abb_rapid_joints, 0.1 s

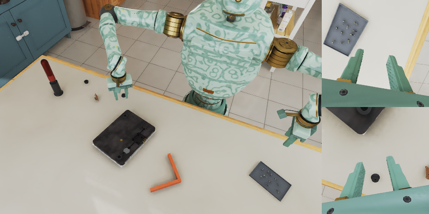R joints 124 81 -124 123 -122 92 -26, 406 -383 846, 1 0 -100, 64 -77 0, 38. L joints 98 80 -76 126 -127 121 -91, 400 360 941, 0 0 -100, -100 9 0, 41. Torso joints 230. Base. Camera 1016 45 1671, -59 -21 -78, -39 92 4
T_ROB_R: MoveAbsJ [124.4,81.3,-124.1,122.9,-121.8,91.7,-25.5], vmax, fine, tool0;
T_ROB_R: g_MoveTo 38.2;
T_ROB_L: MoveAbsJ [97.9,80.4,-75.9,125.9,-126.6,121.1,-90.7], vmax, fine, tool0;
T_ROB_L: g_MoveTo 40.6;
Set_torso [230.1];
Set_base [0.0,0.0,0.0];

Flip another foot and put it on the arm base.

T_ROB_R: MoveAbsJ [124.6,91.7,-124.7,128.6,-127.8,96.3,-34.4], vmax, fine, tool0;
T_ROB_L: MoveAbsJ [97.9,80.4,-75.9,125.9,-126.7,121.2,-90.7], vmax, fine, tool0;
Set_base [0.0,0.1,0.0];
